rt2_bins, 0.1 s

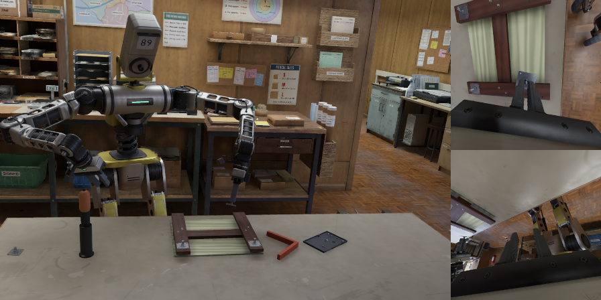R 350 -234 937, -22 55 -80, -73 -64 -24, 31. L 532 228 870, 14 -29 -95, -77 57 -29, 8. Base. Camera 1821 -636 1515, -81 51 -28, 52 85 6

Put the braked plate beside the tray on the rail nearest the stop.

0 125 111 124 117 118 144 176 131 143 123 140 136 143 255 128 128 128
